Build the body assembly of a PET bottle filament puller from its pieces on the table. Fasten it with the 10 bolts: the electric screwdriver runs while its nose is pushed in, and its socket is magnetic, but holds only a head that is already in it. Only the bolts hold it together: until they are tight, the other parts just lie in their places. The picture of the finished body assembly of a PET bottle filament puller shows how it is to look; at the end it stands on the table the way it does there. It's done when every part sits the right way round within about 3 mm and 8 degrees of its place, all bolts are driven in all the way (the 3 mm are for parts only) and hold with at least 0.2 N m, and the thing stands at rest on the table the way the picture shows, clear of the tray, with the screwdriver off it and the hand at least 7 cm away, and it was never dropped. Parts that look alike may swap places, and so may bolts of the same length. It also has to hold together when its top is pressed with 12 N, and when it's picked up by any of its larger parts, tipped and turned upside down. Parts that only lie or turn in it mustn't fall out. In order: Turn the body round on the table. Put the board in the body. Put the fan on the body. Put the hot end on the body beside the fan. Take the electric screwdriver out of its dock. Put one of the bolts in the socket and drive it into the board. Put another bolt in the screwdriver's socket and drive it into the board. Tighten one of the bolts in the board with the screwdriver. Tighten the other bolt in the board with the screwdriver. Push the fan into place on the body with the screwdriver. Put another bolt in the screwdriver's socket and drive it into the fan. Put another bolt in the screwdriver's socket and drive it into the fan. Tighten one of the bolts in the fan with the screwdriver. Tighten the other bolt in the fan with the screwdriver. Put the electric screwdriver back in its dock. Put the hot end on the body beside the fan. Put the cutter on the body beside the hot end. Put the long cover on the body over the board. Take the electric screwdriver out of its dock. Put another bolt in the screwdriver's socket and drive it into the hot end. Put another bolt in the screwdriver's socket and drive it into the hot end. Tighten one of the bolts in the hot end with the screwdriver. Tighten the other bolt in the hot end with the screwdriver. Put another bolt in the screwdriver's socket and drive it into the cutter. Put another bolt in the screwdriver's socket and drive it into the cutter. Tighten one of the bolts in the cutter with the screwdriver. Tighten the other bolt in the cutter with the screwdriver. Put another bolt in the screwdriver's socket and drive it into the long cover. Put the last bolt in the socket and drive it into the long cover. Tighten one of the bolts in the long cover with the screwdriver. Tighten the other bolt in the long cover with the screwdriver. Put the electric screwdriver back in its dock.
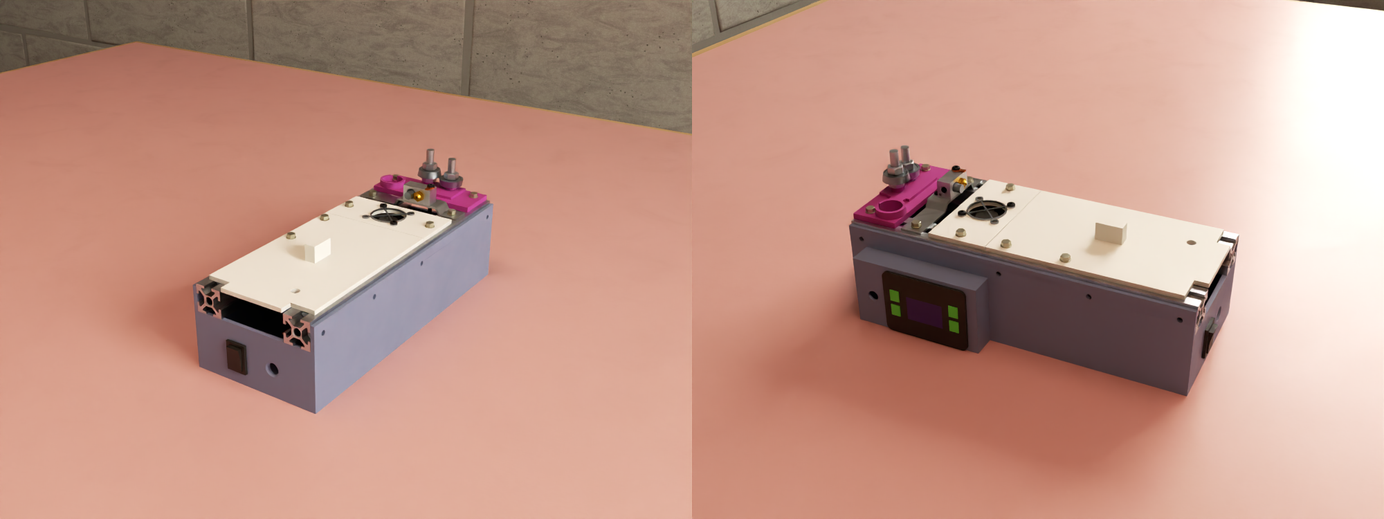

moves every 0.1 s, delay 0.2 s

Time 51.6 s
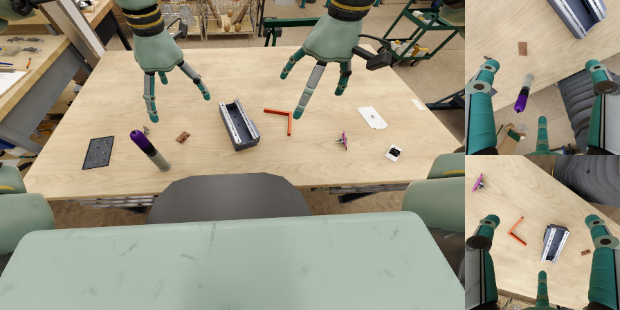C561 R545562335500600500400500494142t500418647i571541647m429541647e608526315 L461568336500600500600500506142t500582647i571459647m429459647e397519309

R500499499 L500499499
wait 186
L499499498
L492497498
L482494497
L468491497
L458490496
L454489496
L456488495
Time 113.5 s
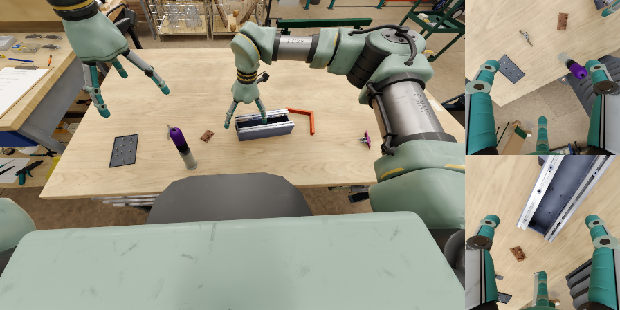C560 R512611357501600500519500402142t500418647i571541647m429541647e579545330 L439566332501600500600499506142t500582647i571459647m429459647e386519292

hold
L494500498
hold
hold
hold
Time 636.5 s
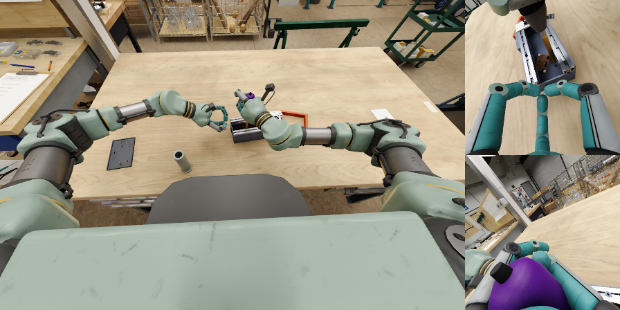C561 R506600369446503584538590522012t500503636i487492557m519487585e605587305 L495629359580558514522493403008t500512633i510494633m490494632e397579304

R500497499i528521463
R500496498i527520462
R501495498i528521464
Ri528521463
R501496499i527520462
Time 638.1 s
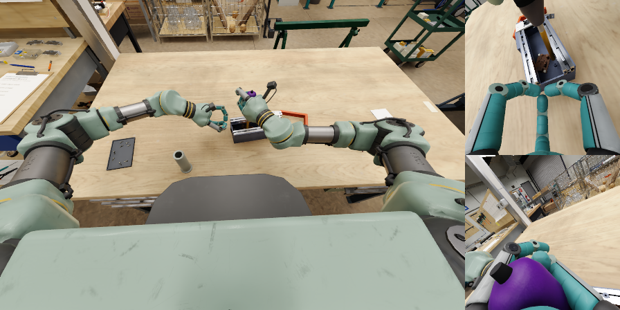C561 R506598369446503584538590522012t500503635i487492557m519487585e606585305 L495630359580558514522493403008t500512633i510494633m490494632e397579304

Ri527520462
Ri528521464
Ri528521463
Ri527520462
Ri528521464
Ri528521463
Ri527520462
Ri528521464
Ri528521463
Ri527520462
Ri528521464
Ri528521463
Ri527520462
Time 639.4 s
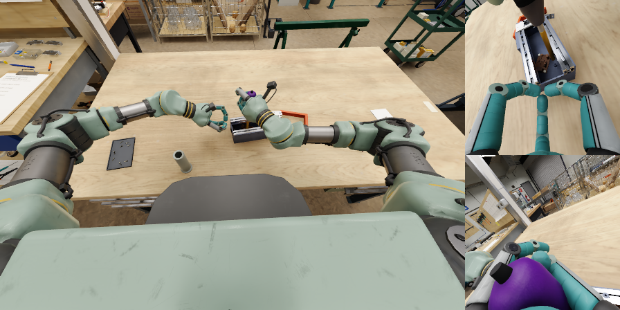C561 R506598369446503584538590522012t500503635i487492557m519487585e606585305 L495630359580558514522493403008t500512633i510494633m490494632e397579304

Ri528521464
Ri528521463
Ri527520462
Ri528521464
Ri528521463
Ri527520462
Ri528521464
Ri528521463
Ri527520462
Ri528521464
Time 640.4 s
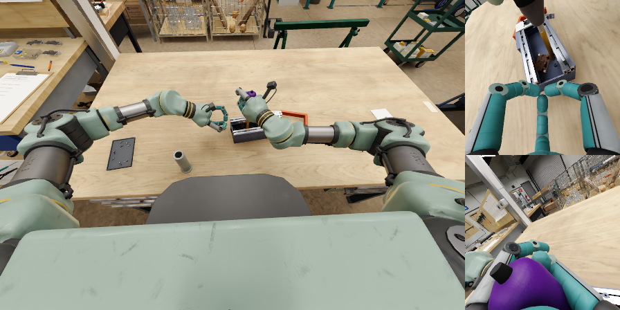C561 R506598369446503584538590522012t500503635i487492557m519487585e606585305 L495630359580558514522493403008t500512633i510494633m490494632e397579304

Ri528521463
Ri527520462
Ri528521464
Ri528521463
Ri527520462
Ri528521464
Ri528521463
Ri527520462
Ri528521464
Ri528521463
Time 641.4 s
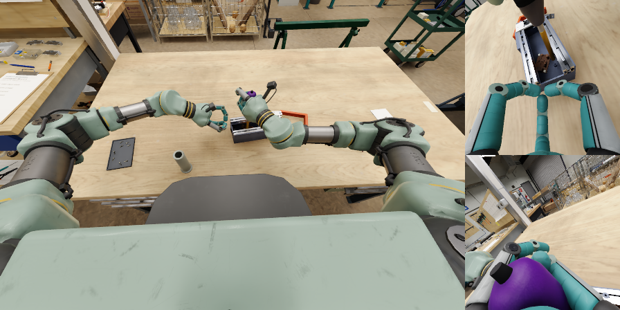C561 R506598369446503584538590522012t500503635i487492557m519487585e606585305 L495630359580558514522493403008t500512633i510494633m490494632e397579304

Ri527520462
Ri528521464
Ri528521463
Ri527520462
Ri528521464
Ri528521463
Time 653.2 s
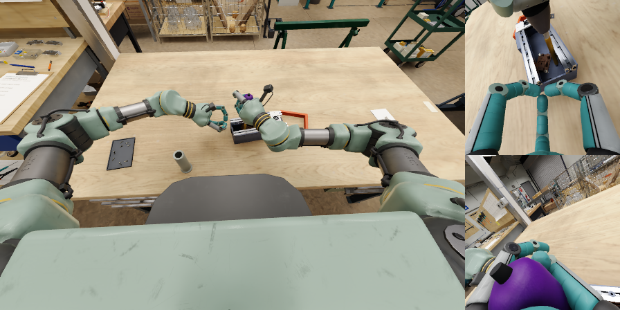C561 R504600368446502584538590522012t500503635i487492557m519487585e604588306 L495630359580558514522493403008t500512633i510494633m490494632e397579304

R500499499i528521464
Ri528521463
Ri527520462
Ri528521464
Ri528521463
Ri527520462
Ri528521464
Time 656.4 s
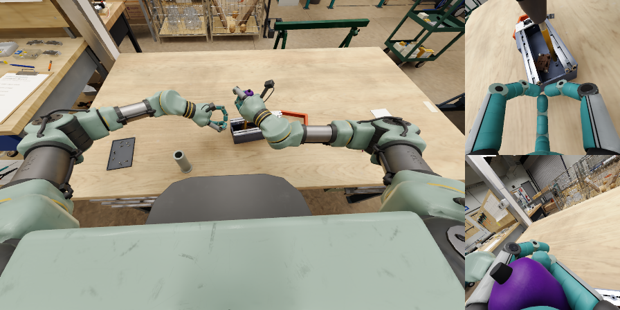C561 R504596368446503584538590522012t500503635i487492557m519487585e604585307 L495630359580558514522493403008t500512633i510494633m490494632e397579304

Ri527520462
Ri528521464
Rt500502499i528521463
Ri527520462
Ri528521464
Ri528521463
Ri527520462
Ri528521464
Ri528521463
Rt500503499i527520462
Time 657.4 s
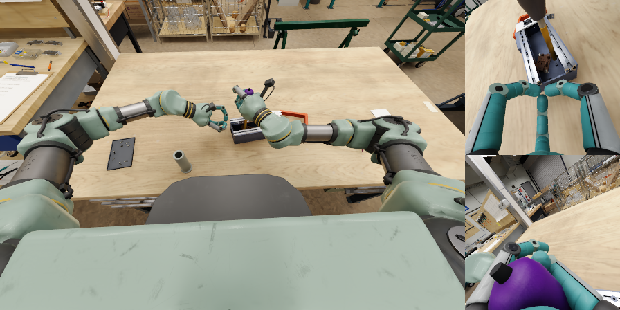C561 R504595368446503584538590522012t500503636i487492557m519487585e604585307 L495630359580558514522493403008t500512633i510494633m490494632e397579304

Ri528521464
Ri528521463
Ri527520462
Ri528521464
Ri528521463
Ri527520462
Ri528521464
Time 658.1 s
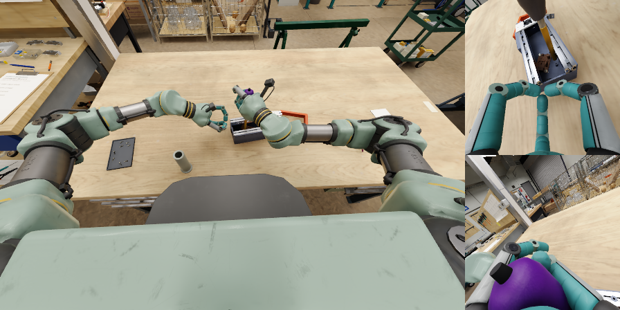C561 R504595368446503584538590522012t500503636i487492557m519487585e604585307 L495630359580558514522493403008t500512633i510494633m490494632e397579304

Rt500504498i528521463
Ri527520462
Ri528521464
Ri528521463
Ri527520462
Rt500503498i528521464
Ri528521463
Ri527520462
Ri528521464
Ri528521463
Ri527520462
Ri528521464
Ri528521463
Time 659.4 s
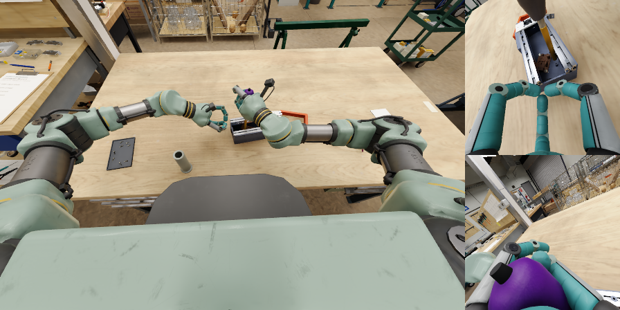C561 R504595368446503584538590522012t500503635i487492557m519487585e604585307 L495630359580558514522493403008t500512633i510494633m490494632e397579304

Ri527520462
Ri528521464
Ri528521463
Ri527520462
Ri528521464
Ri528521463
Ri527520462
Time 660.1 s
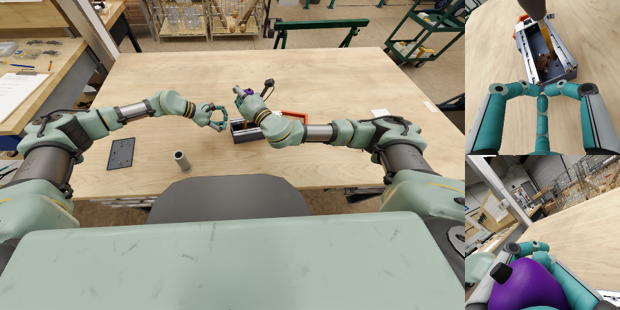C561 R504595368446503584538590522012t500503635i487492557m519487585e604585307 L495630359580558514522493403008t500512633i510494633m490494632e397579304

Ri528521464
Ri528521463
Ri527520462
Ri528521464
Ri528521463
Ri527520462
Rt500502499i528521464
Ri528521463
Ri527520462
Ri528521464
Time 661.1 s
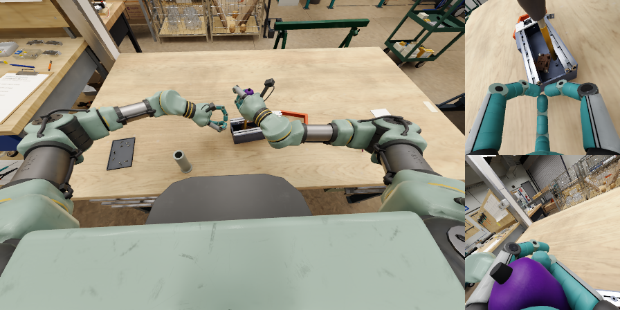C561 R504595368446503584538590522012t500503636i487492557m519487585e604585307 L495630359580558514522493403008t500512633i510494633m490494632e397579304

Ri528521463
Ri527520462
Ri528521464
Ri528521463
Ri527520462
Rt500503498i528521464
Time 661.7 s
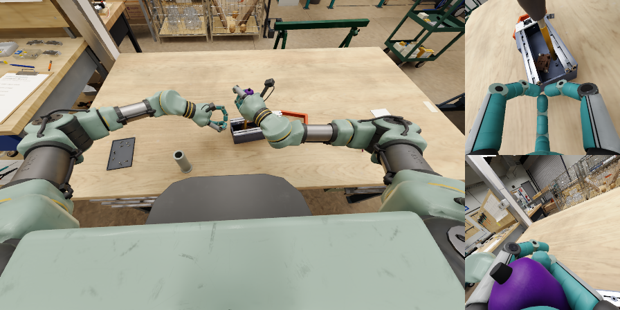C561 R504595368446503584538590522012t500503636i487492557m519487585e604585307 L495630359580558514522493403008t500512633i510494633m490494632e397579304

Ri528521463
Ri527520462
Ri528521464
Rt500503499i528521463
Ri527520462
Ri528521464
Ri528521463
Ri527520462
Ri528521464
Ri528521463
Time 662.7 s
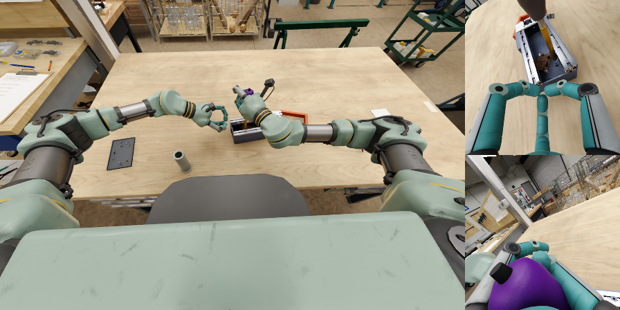C561 R504595368446503584538590522012t500503636i487492557m519487585e604585307 L495630359580558514522493403008t500512633i510494633m490494632e397579304

Ri527520462
Ri528521464
Ri528521463
Ri526520462
Ri528521464
Ri528521463
Ri527520462
Ri528521464
Ri528521463
Ri527520462
Ri528521464
Ri528521463
Ri527520462
Ri528521464
Rt500504498i528521463
Ri526520462
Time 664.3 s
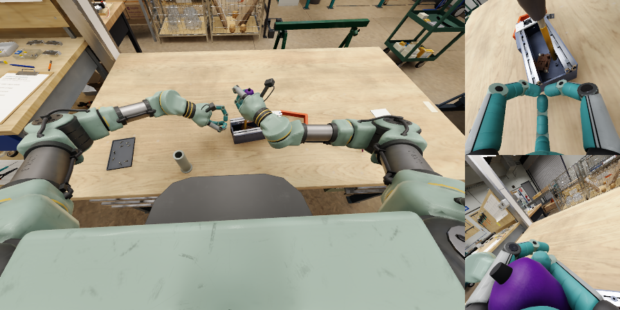C561 R504595368446503584538590522012t500503636i487492557m519487585e604585307 L495630359580558514522493403008t500512633i510494633m490494632e397579304

Ri528521464
Ri528521463
Ri527520462
Ri528521464
Rt500503498i528521463
Ri526520462
Ri528521464
Ri528521463
Ri526520462
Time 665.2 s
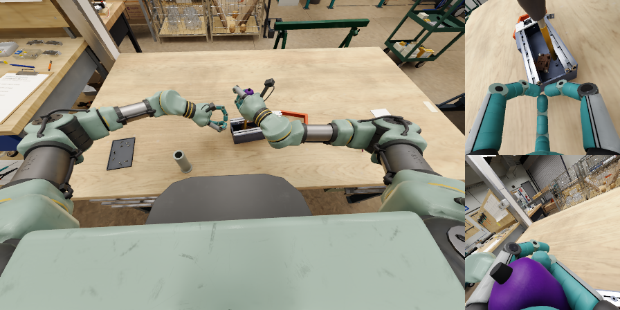C561 R504595368446503584538590522012t500504635i487492557m519487585e604585307 L495630359580558514522493403008t500512633i510494633m490494632e397579304

Ri528521464
Ri528521463
Ri526520462
Ri528521464
Ri528521463
Ri526520462
Rt500502499i528521464
Ri528521463
Ri526520462
Ri528521464
Ri528521463
Ri527520462
Rt500503499i528521464
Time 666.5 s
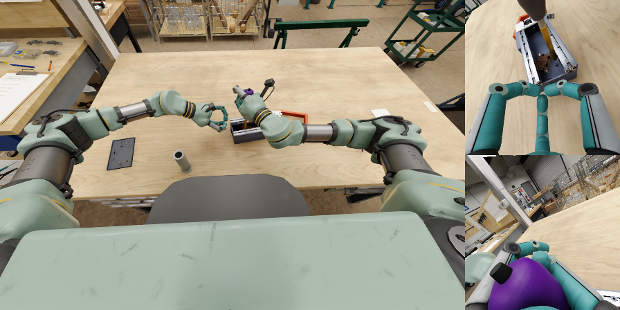C561 R504595368446503584538590522012t500503636i487492557m519487585e604585307 L495630359580558514522493403008t500512633i510494633m490494632e397579304

Ri528521463
Ri526520462
Ri528521464
Ri528521463
Ri527520462
Ri528521464
Ri528521463
Ri526520462
Ri528521464
Ri528521463
Ri527520462
Ri528521464
Ri528521463
Ri526520462
Ri528521464
Ri528521463
Ri526520462
Ri528521464
Ri528521463
Ri526520462
Ri528521464
Ri528521463
Ri527520462
Ri528521464
Ri528521463
R500498499i526520462
R498498503i528521464
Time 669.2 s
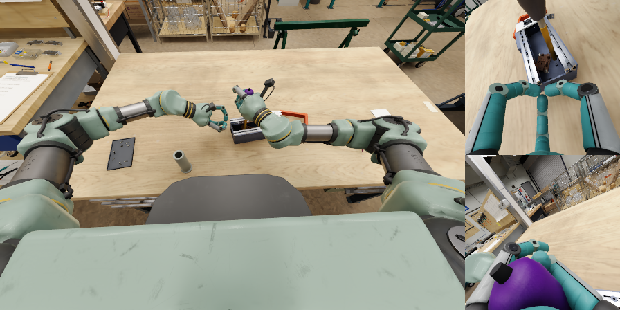C561 R504595368446503584538590522012t500503636i487492557m519487585e604585307 L495630359580558514522493403008t500512633i510494633m490494632e397579304

R495497508i528521463
R493497512i526520462
R493497513i528521464
R495499512i528521463
R496501509i526520462
R498504506i528521464
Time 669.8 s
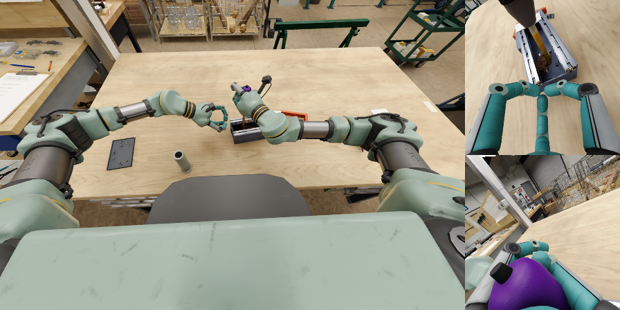C561 R502595372446503584538590522012t500503636i487492557m519487585e602584309 L495630359580558514522493403008t500512633i510494633m490494632e397579304

R499505502i528521463
R500507500i526520462
R500506499i528521464
R499504499i528521463
Ri526520462
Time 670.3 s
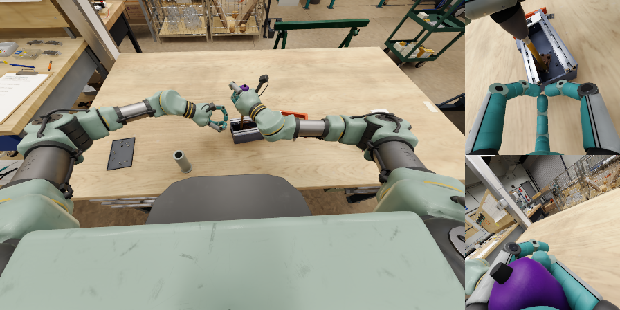C561 R501597375446503584538590522012t500503636i487492557m519487585e600585309 L495630359580558514522493403008t500512633i510494633m490494632e397579304

Ri528521464
Ri528521463
Ri526520462
Ri528521464
Ri528521463
Ri526520462
Ri528521464
Ri528521463
Ri526520462
Ri528521464
Ri528521463
Ri526520462
Ri528521464
Ri528521463
Ri526520462
Ri528521464
Ri528521463
Ri526520462
Ri528521464
Ri528521463
Ri526520462
Ri528521464
Ri528521463
Ri526520462
Ri528521464
Ri528521463
Ri526520462
Ri528521464
Ri528521463
Ri526520462
Ri528521464
Ri528521463
Ri526520462
Ri528521464
Ri528521463
Ri526520462
Ri528521464
Ri528521463
Ri526520462
Ri528521464
Ri528521463
Ri526520462
Ri528521464
Ri528521463
Ri526520462
Ri528521464
Ri528521463
Ri526520462
Ri528521464
Ri528521463
Ri526520462
Ri528521464
Ri528521463
Ri526520462
Ri528521464
Ri528521463
Ri526520462
Ri528521464
Ri528521463
Ri526520462
R501499499i528521464
Ri528521463
R502500500i526520462
R501500499i528521464
R501500499i528521463
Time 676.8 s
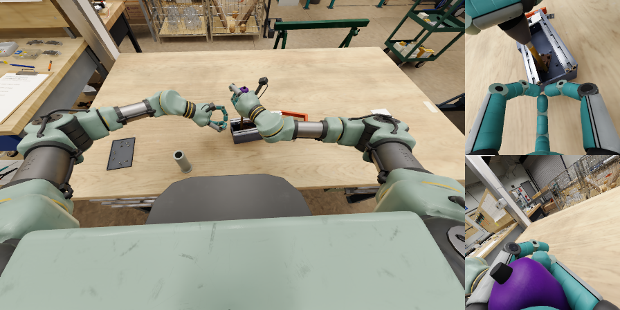C561 R500599375446503584538590522012t500503636i487492557m519487585e600586309 L495630359580558514522493403008t500512633i510494633m490494632e397579304

R500500499i526520462
Ri528521464
R500500499i528521463
Ri526520462
R500500499i528521464
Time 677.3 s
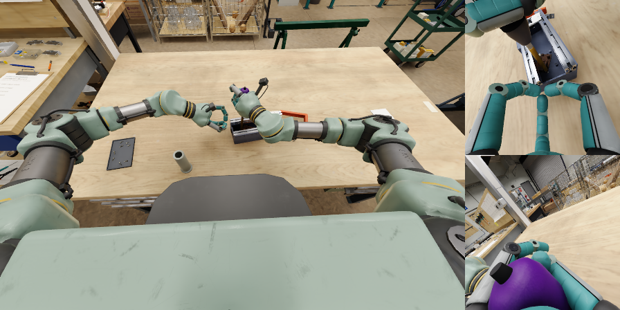C561 R501600376446503584538590522012t500503636i487492557m519487585e600587309 L495630359580558514522493403008t500512633i510494633m490494632e397579304

Ri528521463
Ri526520462
Ri528521464
Ri528521463
Ri526520462
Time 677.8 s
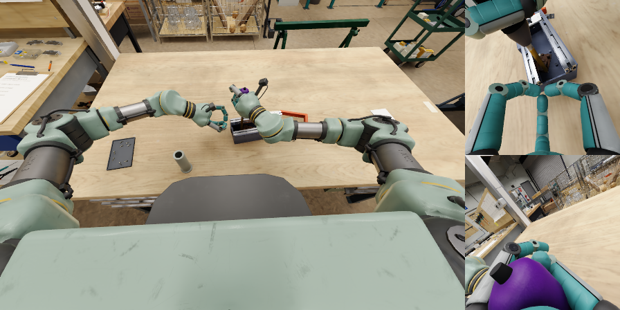C561 R501600376446503584538590522012t500503636i487492557m519487585e600587309 L495629359580558514522493403008t500512633i510494633m490494632e397579304

Ri528521464
Ri528521463
Ri526520462
Ri528521464
Ri528521463
Ri526520462
Ri528521464
Ri528521463
Ri526520462
Ri528521464
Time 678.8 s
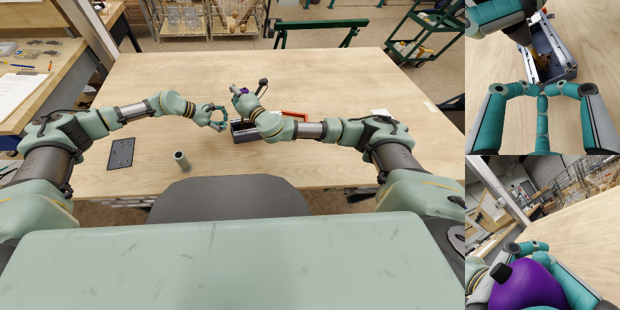C561 R501600376446503584539590522012t500503636i487492557m519487585e600587309 L495630359580558514522493403008t500512633i510494633m490494632e397579304

Ri528521463
Ri527520462
Ri528521464
Ri528521463
Ri526520462
Ri528521464
Ri528521463
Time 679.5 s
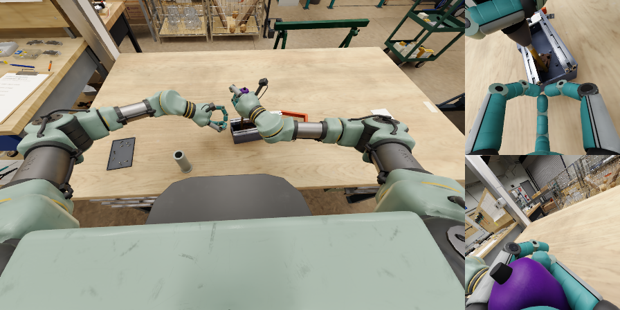C561 R501600376446503584539590522012t500503636i487492557m519487585e600587309 L495630359580558514522493403008t500512633i510494633m490494632e397579304

Ri527520462
Ri528521464
Ri528521463
Ri527520462
Ri528521464
Ri528521463
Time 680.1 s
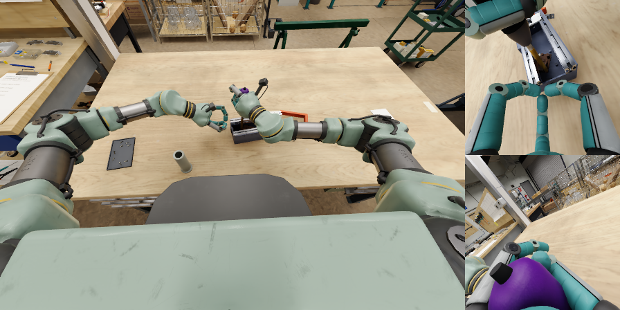C561 R501600376446503584539590522012t500503636i487492557m519487585e600587309 L495630359580558514522493403008t500512633i510494633m490494632e397579304

Ri527520462
Ri528521464
Ri528521463
Ri527520462
Ri528521464
Ri528521463
Ri527520462
Ri528521464
Ri528521463
Ri527520462
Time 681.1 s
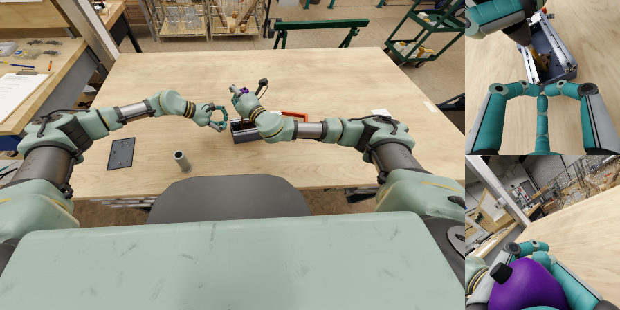C561 R501600376446503584539590522012t500503636i487492557m519487585e600587309 L495630359580558514522493403008t500512633i510494633m490494632e397579304

Ri528521464
Ri528521463
Ri527520462
Ri528521464
Ri528521463
Ri527520462
Ri528521464
Ri528521463
Ri527520462
Ri528521464
Ri528521463
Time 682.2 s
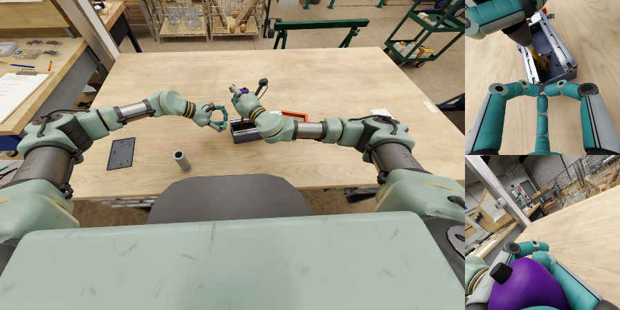C561 R501601376446503584539590521012t500503636i487492557m519487585e600587309 L495630359580558514522493403008t500512633i510494633m490494632e397579304

Ri527520462
Ri528521464
Ri528521463
Ri527520462
Ri528521464
Ri528521463
Ri527520462
Ri528521464
